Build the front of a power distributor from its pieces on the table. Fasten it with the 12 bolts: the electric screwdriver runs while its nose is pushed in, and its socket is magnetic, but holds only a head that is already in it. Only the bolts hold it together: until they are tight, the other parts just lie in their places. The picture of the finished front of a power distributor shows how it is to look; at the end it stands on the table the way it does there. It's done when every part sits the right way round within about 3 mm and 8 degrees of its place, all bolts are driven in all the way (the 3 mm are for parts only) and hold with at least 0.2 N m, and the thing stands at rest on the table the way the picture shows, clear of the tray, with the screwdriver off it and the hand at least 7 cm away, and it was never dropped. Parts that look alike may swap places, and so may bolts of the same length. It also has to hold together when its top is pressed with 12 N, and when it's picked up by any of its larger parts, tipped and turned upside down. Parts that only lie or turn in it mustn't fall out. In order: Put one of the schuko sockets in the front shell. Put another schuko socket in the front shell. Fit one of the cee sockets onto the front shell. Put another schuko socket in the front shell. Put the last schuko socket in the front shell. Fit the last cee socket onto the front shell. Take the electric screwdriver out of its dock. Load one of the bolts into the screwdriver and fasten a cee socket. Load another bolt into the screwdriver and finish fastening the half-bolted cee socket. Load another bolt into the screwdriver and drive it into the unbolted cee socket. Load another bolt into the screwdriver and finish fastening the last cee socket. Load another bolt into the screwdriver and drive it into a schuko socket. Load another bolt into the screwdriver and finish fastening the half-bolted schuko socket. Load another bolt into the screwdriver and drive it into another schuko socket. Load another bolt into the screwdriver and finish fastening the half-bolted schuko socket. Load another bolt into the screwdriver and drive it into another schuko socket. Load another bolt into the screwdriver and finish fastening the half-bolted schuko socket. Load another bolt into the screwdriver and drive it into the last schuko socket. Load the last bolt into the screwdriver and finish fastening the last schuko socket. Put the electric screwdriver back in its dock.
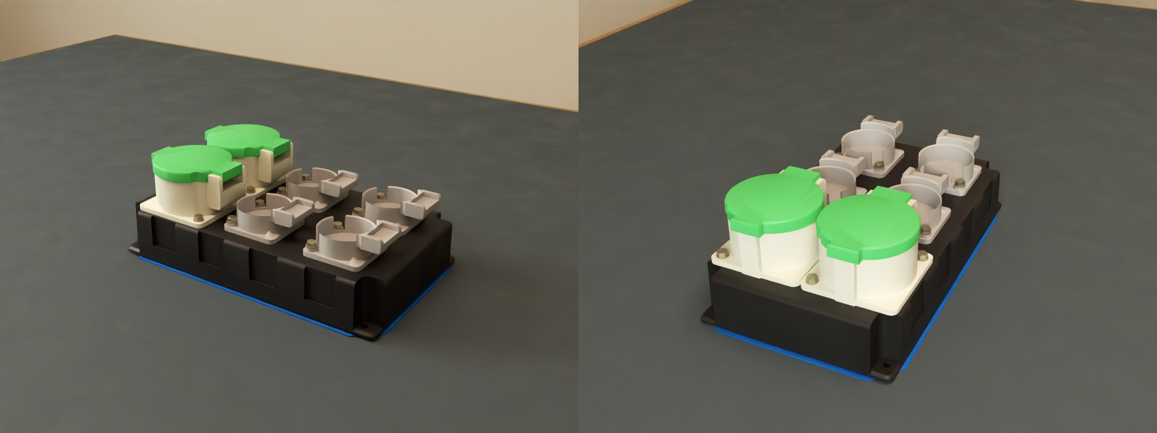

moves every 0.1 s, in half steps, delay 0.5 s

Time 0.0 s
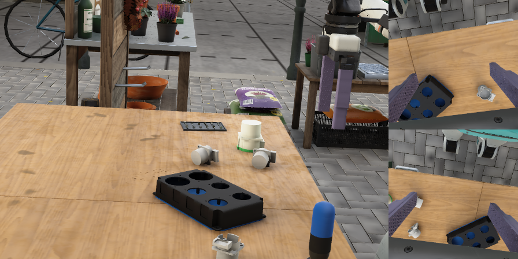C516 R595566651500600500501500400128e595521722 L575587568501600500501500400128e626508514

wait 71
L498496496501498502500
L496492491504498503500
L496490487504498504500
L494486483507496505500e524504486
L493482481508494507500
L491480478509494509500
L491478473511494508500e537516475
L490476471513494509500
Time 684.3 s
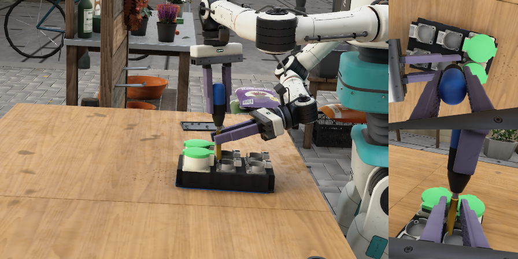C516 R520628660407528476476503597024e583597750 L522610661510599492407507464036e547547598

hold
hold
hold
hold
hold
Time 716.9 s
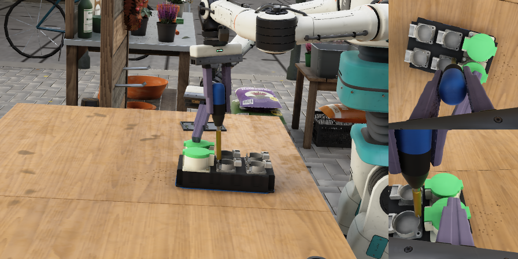C516 R509630663480556419403501524000e565559770 L522610661510599492407507464036e547547598

R506540508
R506542508
hold
R507544510
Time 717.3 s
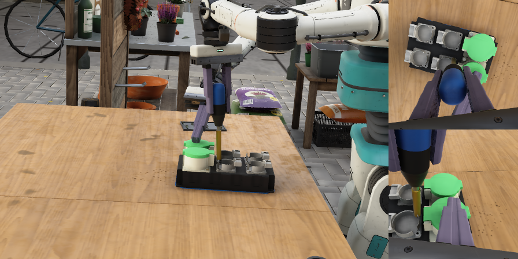C516 R509630663480554418403500524000e565561770 L522610661510599492407507464036e547547598

hold
hold
R508546507
hold
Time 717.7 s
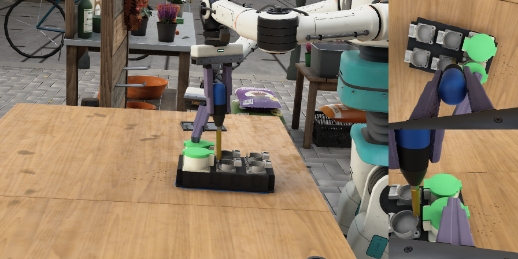C516 R508630664479552417403500524000e566563771 L522610661510599492407506464036e547547598

hold
Re505526497
hold
L502498499501500497500
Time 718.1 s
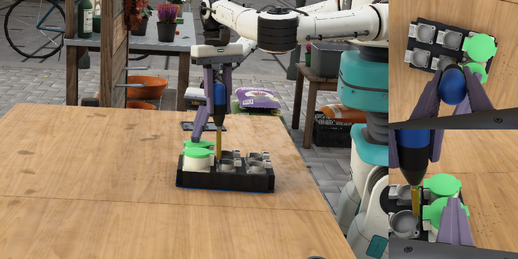C516 R508630664479552417403500524000e567563771 L522610661510599492407506464036e547547598

L506494499503500501500
L508492498504500503500
L508492498503500501500
L506492499503500501500e504490489
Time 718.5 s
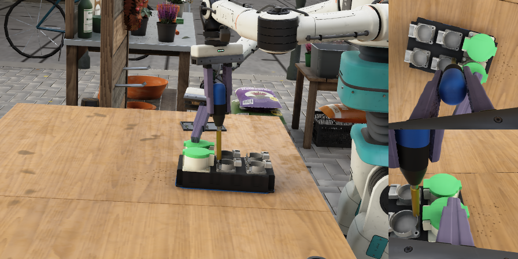C516 R508630664479552417403499524000e567565772 L522610661510599492407506464036e547547598

L506492499503500501500
L508492498504500503500
L508492498504500503500
L508492498504500503500
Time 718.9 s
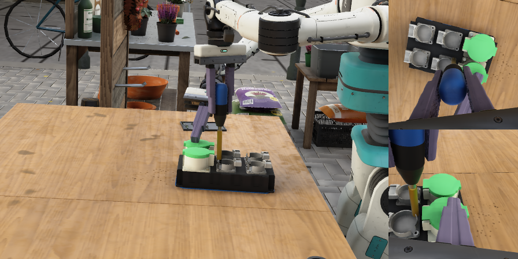C516 R508630664479552417403499524000e568566772 L523610661506600493407504465036e548548596

L511492499503500505500
hold
L508492503500502504500
hold
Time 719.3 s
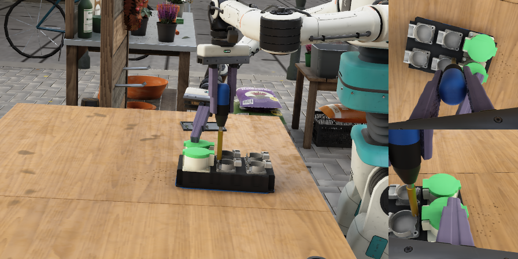C516 R508630664479552417403500524000e568566772 L524610660504600494407501465036e549547594

L506492499504500503500
L506492495505500502500
L505492493507500501500
hold
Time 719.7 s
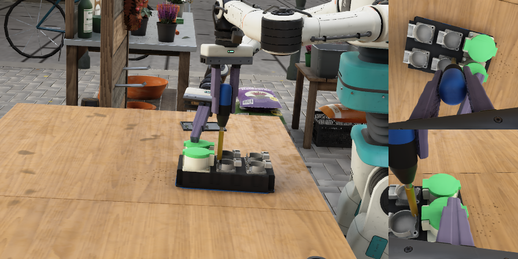C516 R508630664479552417403500524000e568566772 L525610660501600494407499464036e549547593

L507492501501502502500
L509492505497502504500
L509492505497500504500
hold
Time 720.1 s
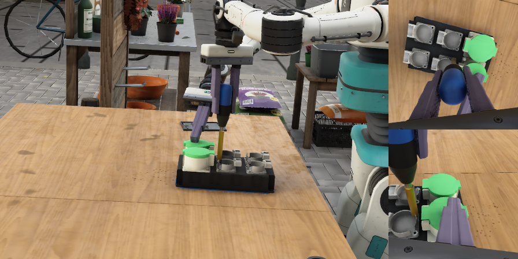C516 R508630664479552417403500524000e568566772 L525610660501600495407499464036e549547592

L506492499501500502500
L504492496504502500500
L505492493507502501500
hold
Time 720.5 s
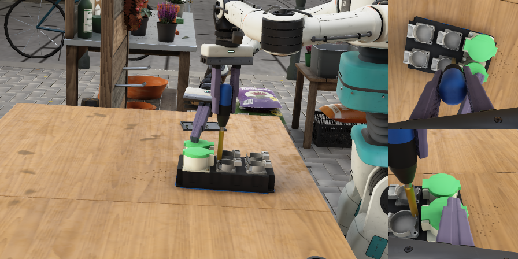C516 R508630664479552417403500524000e568566772 L525610660501600494406499465036e549547592

L507492501501500502500
hold
L507492501501500502500
hold
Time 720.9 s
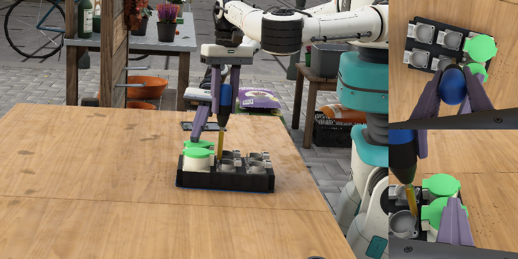C516 R508630664479552417403500524000e568566772 L525610660501600495407499465036e549547592

hold
hold
hold
hold
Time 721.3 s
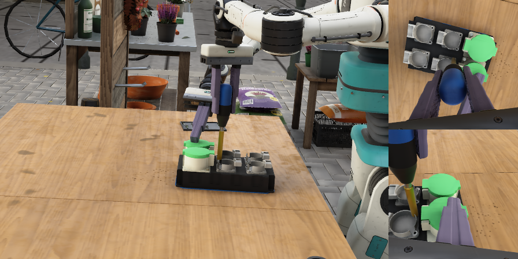C516 R508630664479552417403500524000e568566772 L525610660501600495406499465036e549547592

hold
hold
hold
hold
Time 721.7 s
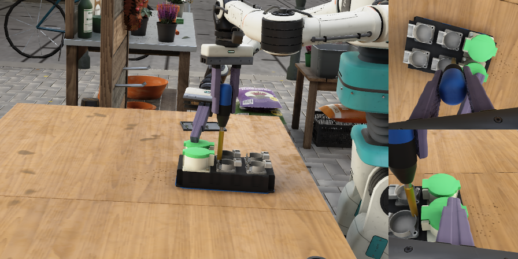C516 R508630664479552417403500524000e568566772 L525610660501600495407499464036e549547592

hold
hold
hold
hold
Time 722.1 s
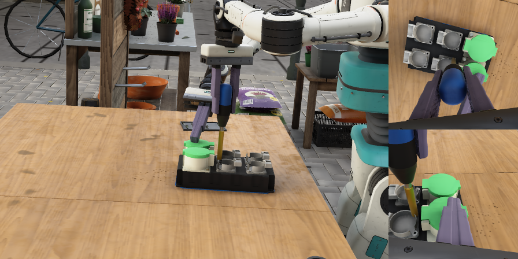C516 R508630664479552417403500524000e568566772 L525610660501600495407499464036e549547592

hold
hold
hold
hold
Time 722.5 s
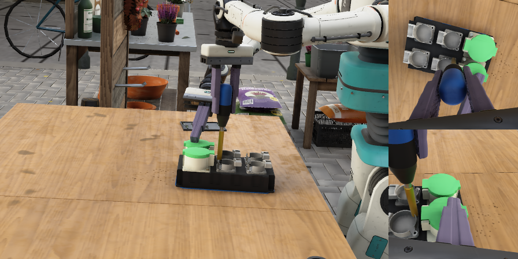C516 R508630664479552417403500524000e568566772 L525610660501600495407499464036e549547592

hold
hold
hold
hold
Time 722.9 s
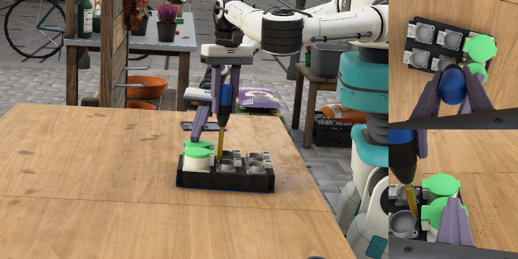C516 R508630664479552417403500524000e568566772 L525610660501600495407499464036e549547592

hold
hold
hold
hold
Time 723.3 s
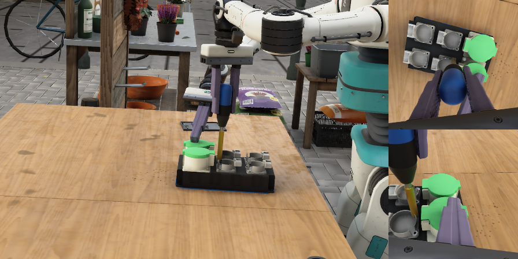C516 R508630664479552417403500524000e568566772 L525610660501600495407499464036e549547592

hold
hold
hold
hold
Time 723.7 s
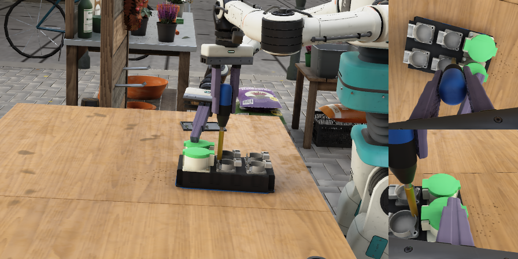C516 R508630664479552417403500524000e568566772 L525610660501600495407499464036e549547592

hold
hold
hold
hold
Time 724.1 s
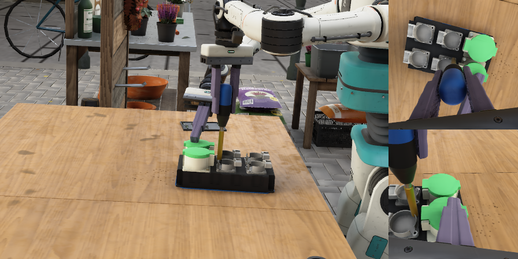C516 R508630664479552417403500524000e568566772 L525610660501600495407499464036e549547592

hold
hold
hold
hold
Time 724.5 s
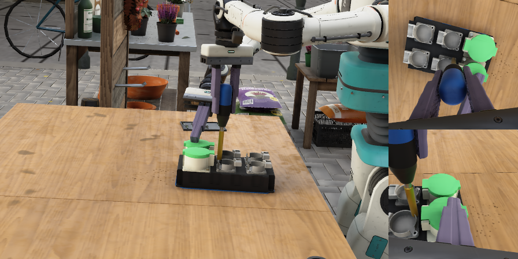C516 R508630664479552417403500524000e568566772 L525610660501600495407499464036e549547592

hold
hold
L508492498504500503500
L510492497503500505500
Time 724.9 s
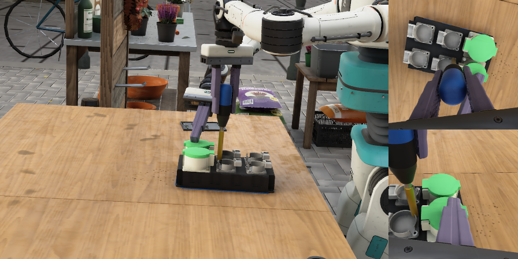C516 R508630664479552417403500524000e568566772 L525610660501600495407499464036e549547592

L512492496504502507500
L512492496
L512492496504500507500
L513492498
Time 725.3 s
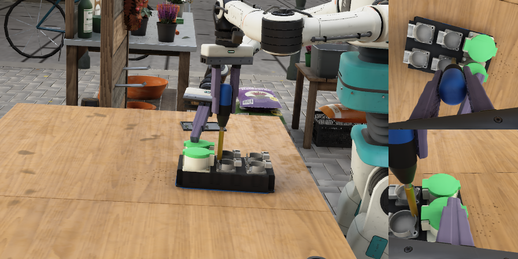C516 R508630664479552417403500524000e568566772 L525610660501600494407499464036e549547592

L514492497504500509500
L515492499503502510500
L514492502500502509500
hold
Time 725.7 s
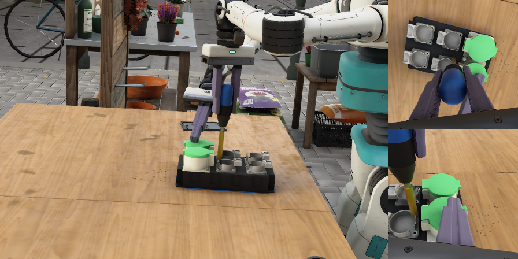C516 R508630664479552417403500524000e568566772 L526610660500600495406498465036e550547591

L513492496504502509500
L513492494506502508500
L512492492508500507500
hold
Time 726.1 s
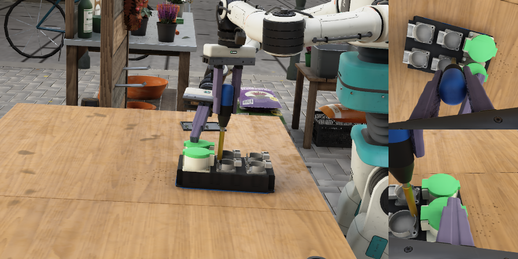C516 R508630664479552417403500524000e568566772 L526610660499600496407497464036e550547591

L513492500502502508500
L513492503497502508500
L513492505497500508500
L514492502
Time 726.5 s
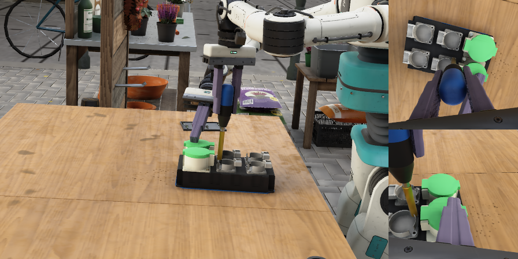C516 R508630664479551417403500524000e568566772 L526610660499600496407498465036e550547590

L513492498502502508500
L513492494505502506500
L512492492507502505500
L511492495505502506500
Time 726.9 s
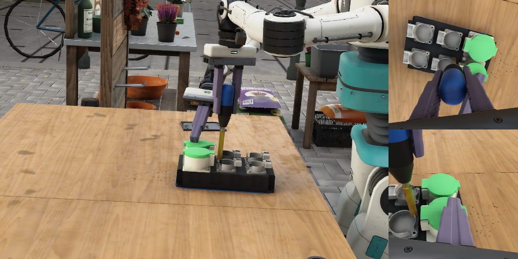C516 R508630664479551417403500524000e568566772 L526610660499600496407497465036e550547591

L513492498502500508500
L513492500
hold
L513492498502502508500
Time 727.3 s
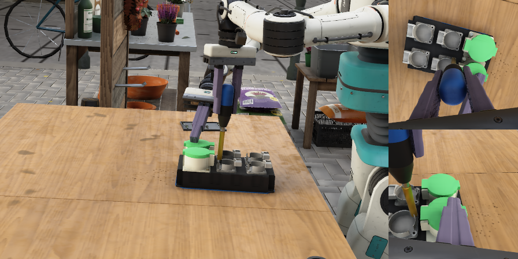C516 R508630664479551417403500525000e568566772 L526610660499600496407497464036e550547590

hold
hold
hold
hold
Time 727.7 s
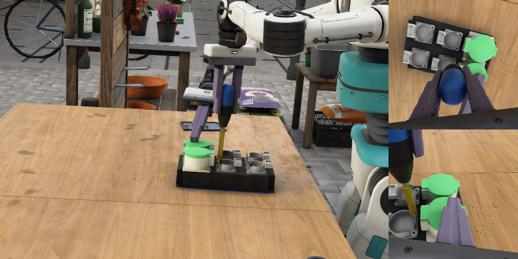C516 R508630664479551417403500525000e568566772 L526610660498600496407497464036e550547590

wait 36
L514492497503500510500
L516492496
L516492496504502512500
L518492496
L520492495503502514500
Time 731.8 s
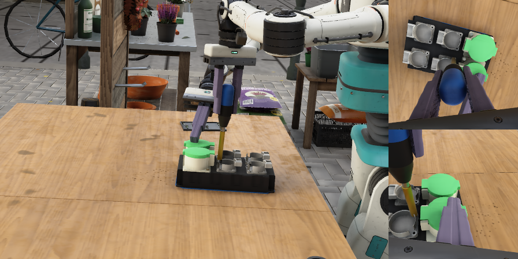C516 R508630664479552417403500524000e568566772 L526610660498600496407497464036e550547590

hold
L521494494501500515500
L522494496499500516500
L523494497495502516500
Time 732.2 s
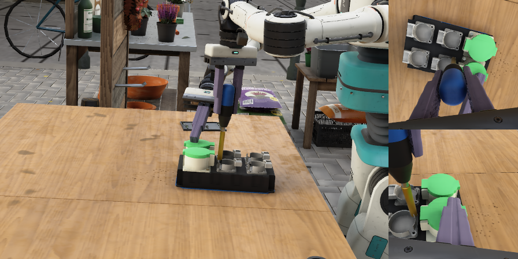C516 R508630664479551417403500524000e568566772 L526610660497600497407497464036e551548590

L523494497495502513500
L521494494497502513500
L521494492502502513500
L519494488504502512500
